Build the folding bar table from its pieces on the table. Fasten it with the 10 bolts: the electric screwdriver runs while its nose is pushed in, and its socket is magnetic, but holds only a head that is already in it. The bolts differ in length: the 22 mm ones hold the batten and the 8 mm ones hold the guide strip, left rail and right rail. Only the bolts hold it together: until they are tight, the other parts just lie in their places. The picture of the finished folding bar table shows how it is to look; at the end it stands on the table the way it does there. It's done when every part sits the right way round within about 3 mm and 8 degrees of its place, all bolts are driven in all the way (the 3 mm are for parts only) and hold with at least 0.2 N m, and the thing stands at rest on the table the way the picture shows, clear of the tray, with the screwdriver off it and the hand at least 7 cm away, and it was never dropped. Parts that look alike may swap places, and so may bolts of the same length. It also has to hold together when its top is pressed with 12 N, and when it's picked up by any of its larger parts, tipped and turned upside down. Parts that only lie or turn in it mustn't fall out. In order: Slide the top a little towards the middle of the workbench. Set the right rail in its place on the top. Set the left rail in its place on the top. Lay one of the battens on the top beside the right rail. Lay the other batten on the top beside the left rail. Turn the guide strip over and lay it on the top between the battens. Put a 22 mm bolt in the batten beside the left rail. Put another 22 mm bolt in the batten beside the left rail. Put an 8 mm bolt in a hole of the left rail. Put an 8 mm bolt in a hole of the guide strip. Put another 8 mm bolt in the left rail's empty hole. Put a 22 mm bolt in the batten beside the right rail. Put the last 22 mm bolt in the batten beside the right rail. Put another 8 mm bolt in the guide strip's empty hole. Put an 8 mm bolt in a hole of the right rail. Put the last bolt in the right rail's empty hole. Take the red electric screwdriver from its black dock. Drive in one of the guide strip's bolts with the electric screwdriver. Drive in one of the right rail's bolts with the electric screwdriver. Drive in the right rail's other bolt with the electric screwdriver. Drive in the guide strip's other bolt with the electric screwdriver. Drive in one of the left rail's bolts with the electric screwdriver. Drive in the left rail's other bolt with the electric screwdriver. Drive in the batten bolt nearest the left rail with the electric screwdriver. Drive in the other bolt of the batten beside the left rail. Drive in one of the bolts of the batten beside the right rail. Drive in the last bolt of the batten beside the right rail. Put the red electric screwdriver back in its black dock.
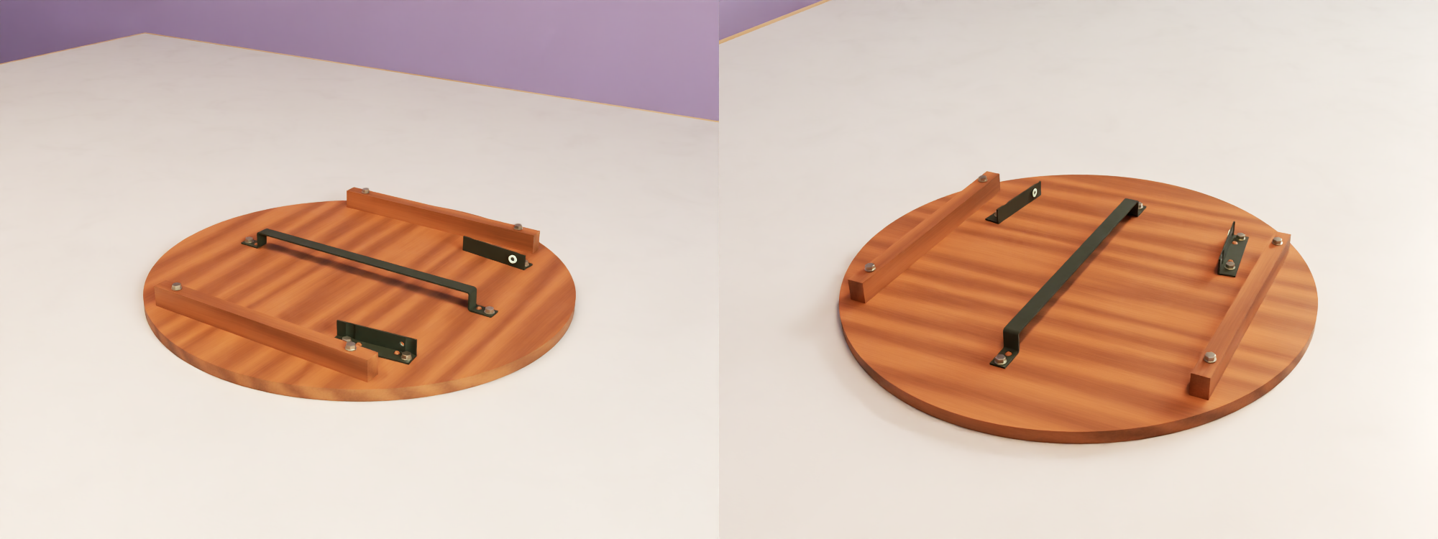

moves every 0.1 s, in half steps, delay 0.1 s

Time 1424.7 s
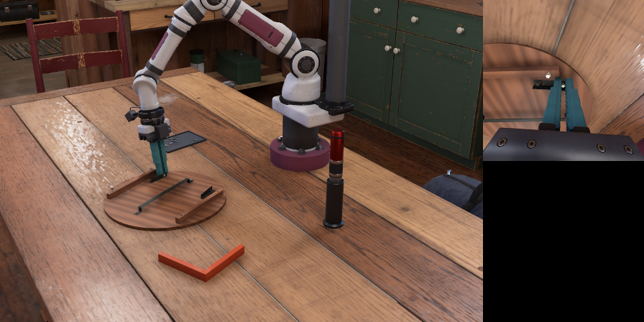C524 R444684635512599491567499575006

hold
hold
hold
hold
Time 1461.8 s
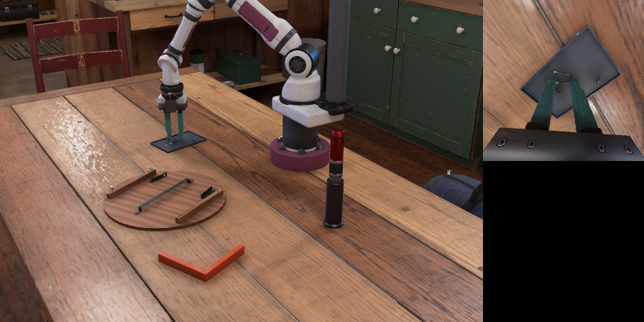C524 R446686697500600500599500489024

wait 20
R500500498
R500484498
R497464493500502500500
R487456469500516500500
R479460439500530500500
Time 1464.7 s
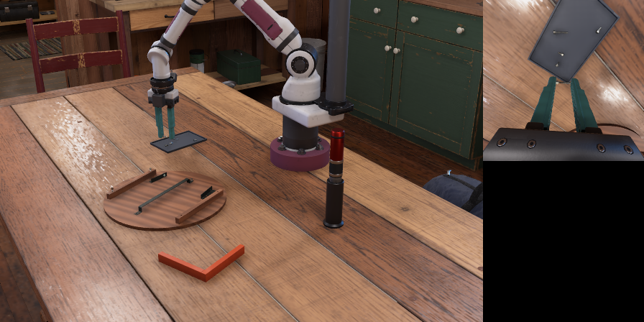C524 R441677679501600501592500462024

R492502399498544502500
R497506404498542502500
R500514421496536501500
R502524443496526499500
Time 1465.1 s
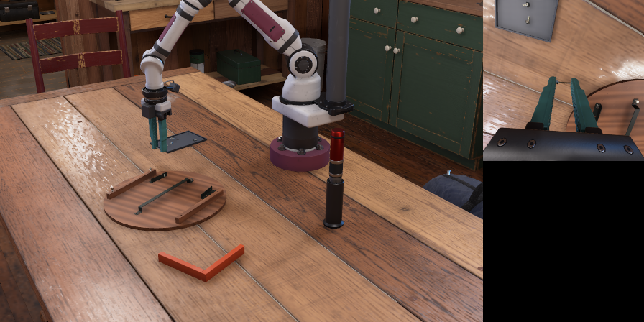C524 R439677657500600502574501433024

R500532465498516500500
R499538482498508502500
R499532492
R500522500
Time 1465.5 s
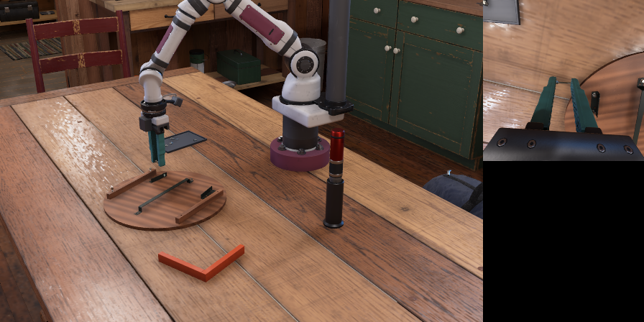C524 R439684649500600500565500424024

R500512502
R500504500
hold
hold
hold
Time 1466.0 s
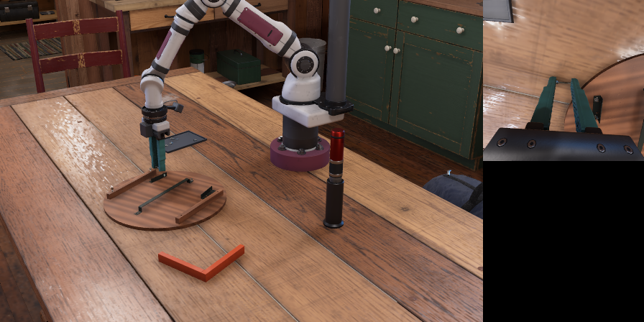C524 R439687649499600500564500424024

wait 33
R500500500500500500515
R500500500500500500510
hold
hold
hold
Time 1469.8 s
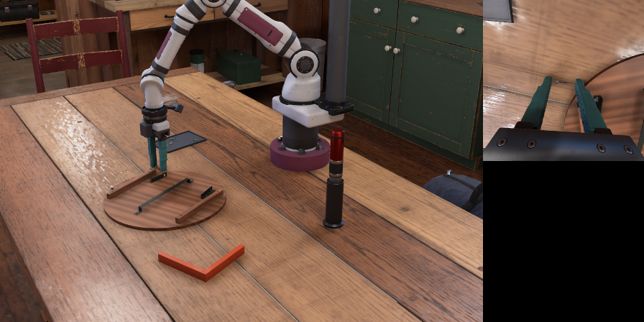C524 R439687649499600500564500424036

hold
hold
R500494500500490500500
R500486502498476500500
R500486502496464499500
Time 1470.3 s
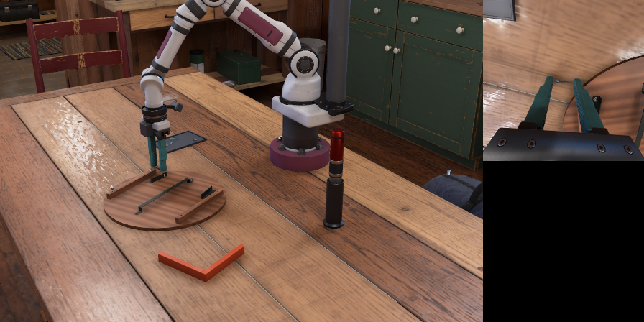C524 R439686649499600500569500427034

R500494502494456499500
R498498502494452501500
R498500502494450501500
R498500502494452501500
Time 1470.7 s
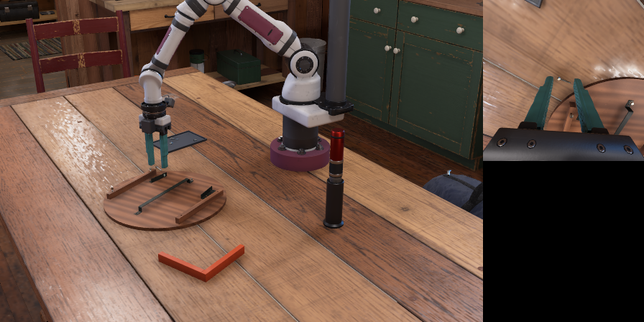C524 R439684649500600495589498455034

R498498502494452501500
R500498502496450501500
R500500502496450501500
R500500502494450499500
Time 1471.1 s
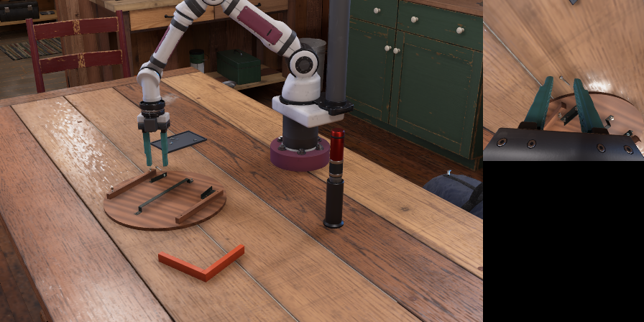C524 R439684650502600491600497491034

R498500502494450499500
R498500502494450501500
R498500502494450501500
R500500502494452501500
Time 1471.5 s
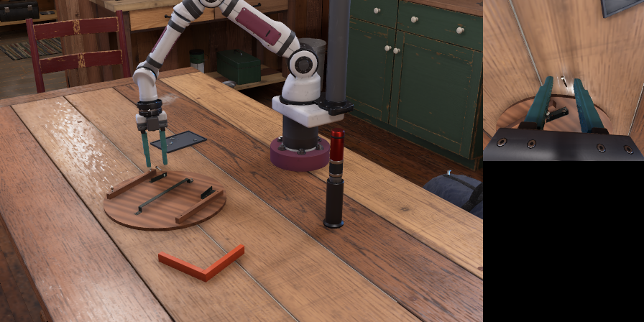C524 R438684650506599488595497530034

R500500502496454501500
R498500502496460501500
R498500502496470501500
R498500500498484500500
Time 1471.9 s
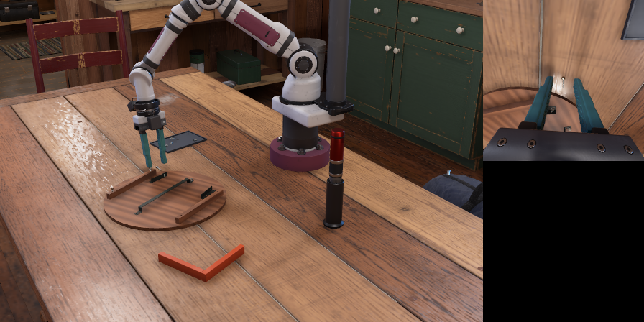C524 R438684650510599487581500559034

R498500500500494500500
R500500500
hold
hold
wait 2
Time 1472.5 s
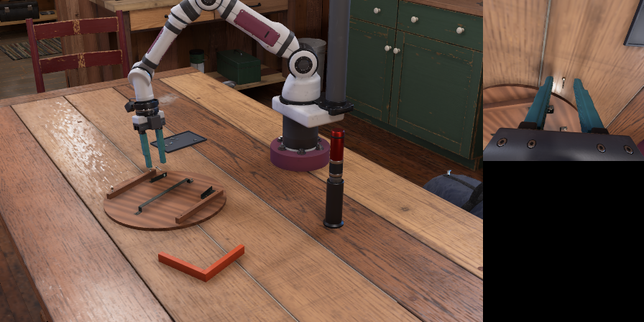C524 R437684650511599487578500563034

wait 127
R500500500500500500479
R500502500
R500508500500498500500
R500512500
R500510500
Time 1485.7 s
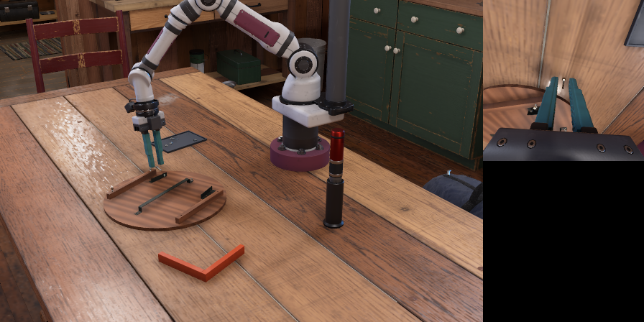C524 R437685650511599487578500563013

R498506500
hold
R500502500
R500502500500500500487
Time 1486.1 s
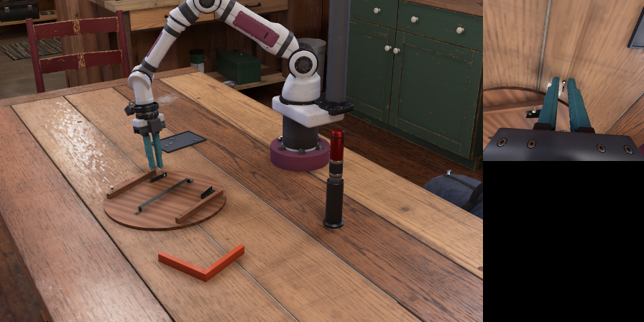C524 R437687650511599487577500563013

hold
hold
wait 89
R502500500
R502486500
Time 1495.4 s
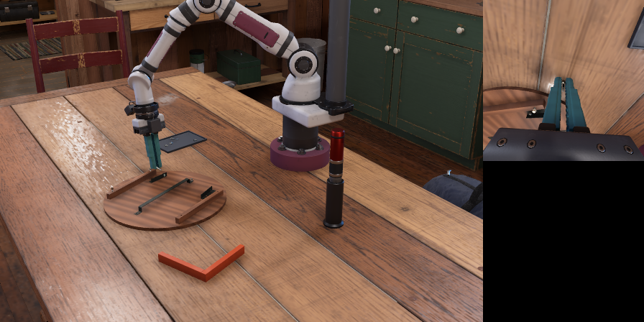C524 R437687650511599487577500563006

R502464498
R515452482505498493500
R534450459515496484500
R549462442526494478500
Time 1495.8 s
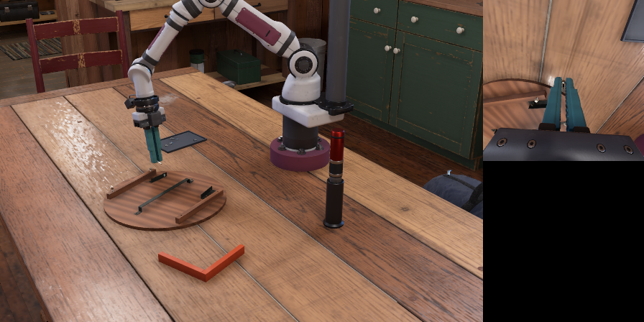C524 R439680649512599489577498564006

R561476434535494476500
R562486436542496479500
R561490444549498487500
R556490451554498496500
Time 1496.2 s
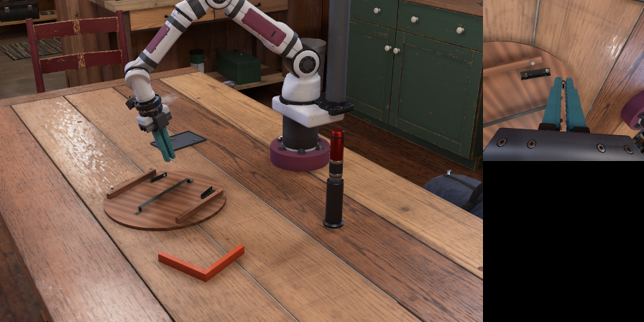C524 R451674636527595515572470562006

R551492456556498504500
R544492461554498514500
R537490464551498521500
R533492463546496529500
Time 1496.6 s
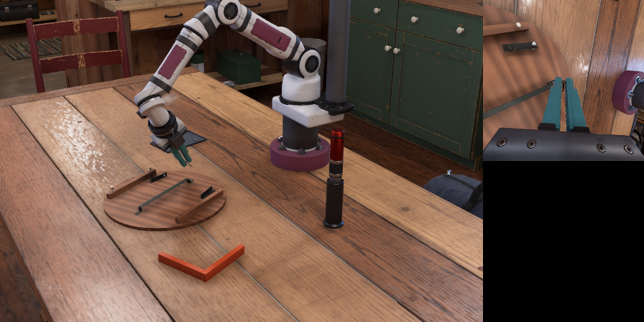C524 R462671626523582553573450546006

R531492461544494536500
R531494461539494542500
R531496461535492545500
R532500459530490548500
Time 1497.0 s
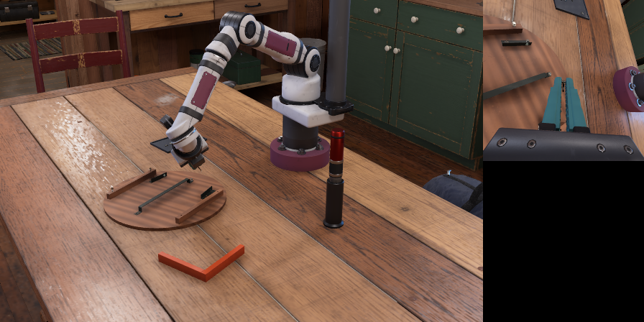C524 R469669617500562578585458533006

R535502455525488551500
R538504456521486553500
R538506456516484556500
R533514465508486544500
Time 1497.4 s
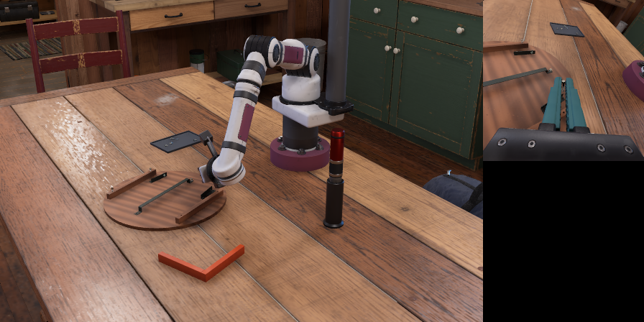C524 R477669608472539587593487536006

R522522478503490527500
R512518490501494514500
hold
R500502500
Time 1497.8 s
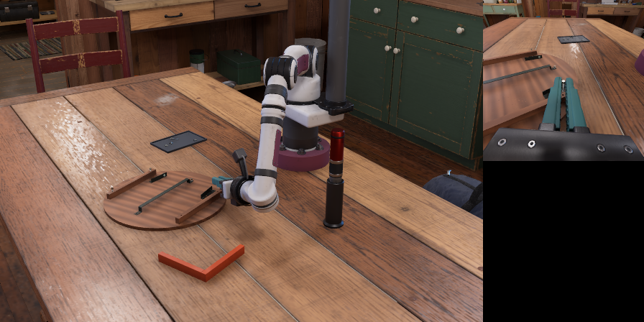C524 R483673602456526586590508543006

hold
hold
hold
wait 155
R498506502502500498500
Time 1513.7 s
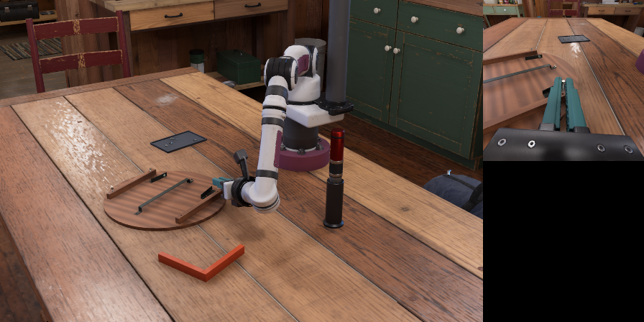C524 R483673602456527586590508543006

R498510502505500497500
hold
R498502500
hold
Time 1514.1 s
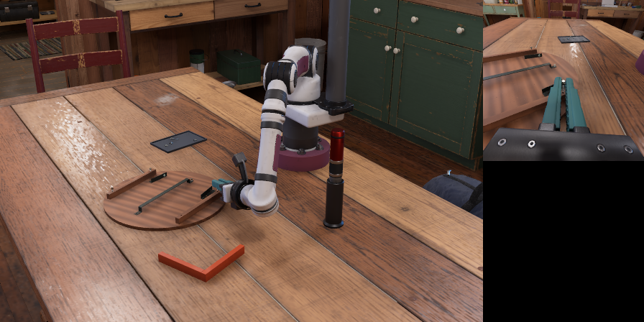C524 R482674602457525586590506543006

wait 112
R500500500500500498500
R500500500499500496500
hold
hold
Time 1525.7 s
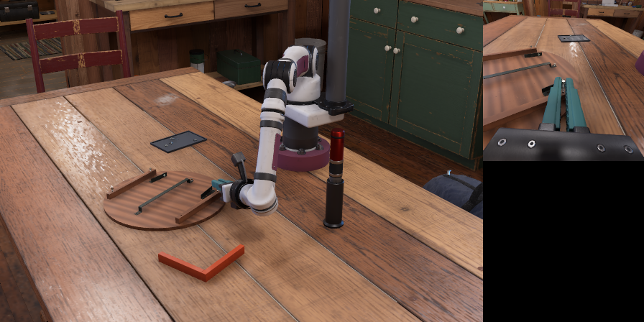C524 R482675602457527586590504543006

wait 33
R500502500
R500504500
R500504500
R500504500
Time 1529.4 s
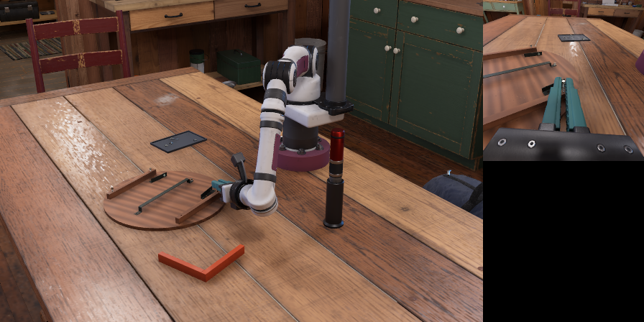C524 R482675602457527586590504543006

hold
R500502500
R500502500
R500504500
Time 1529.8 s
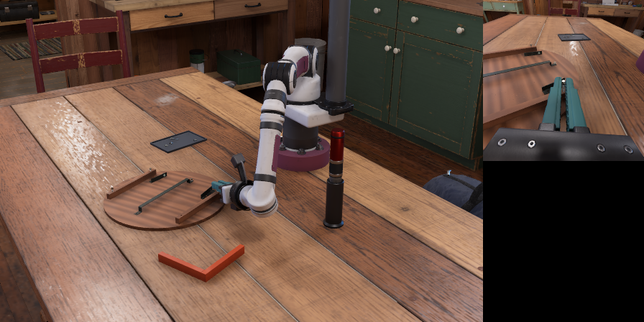C524 R482676602457527586590504543006

R500506500
R500506502500500502500
R500508500
R500508500502500502500
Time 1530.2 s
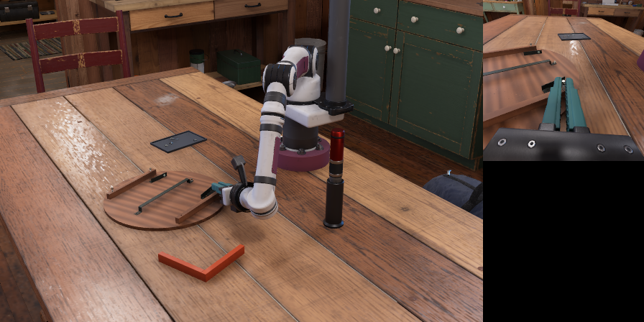C524 R482677602457526586590505543006

R500506500
hold
hold
hold
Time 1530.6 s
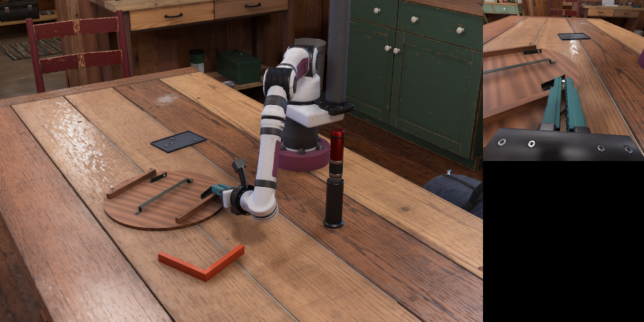C524 R482678602457525587590506543006

hold
hold
hold
hold
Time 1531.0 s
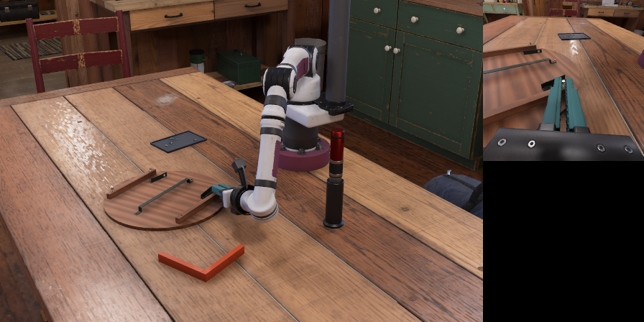C524 R482678602457525587590506543006

hold
hold
hold
hold
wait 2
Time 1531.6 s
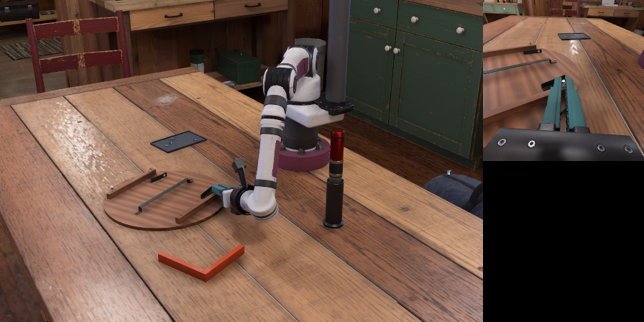C524 R482678602457525586590506543006

hold
hold
hold
hold
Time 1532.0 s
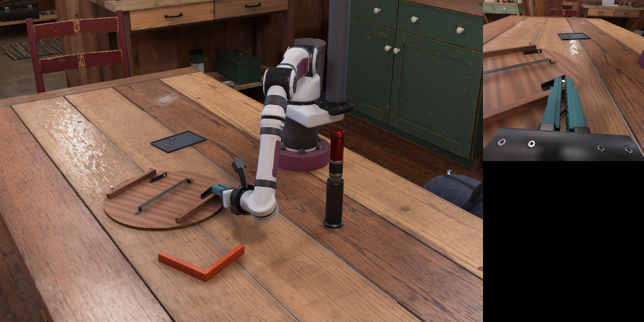C524 R482678602457525586590506543006

hold
hold
hold
hold
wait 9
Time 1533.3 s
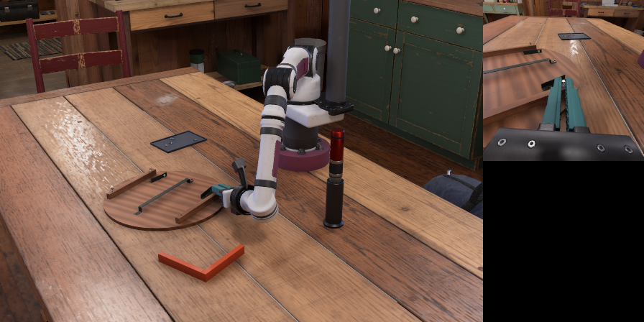C524 R482678602457525587590506543006

hold
R500500500500500500514
R500500500500500500506
hold
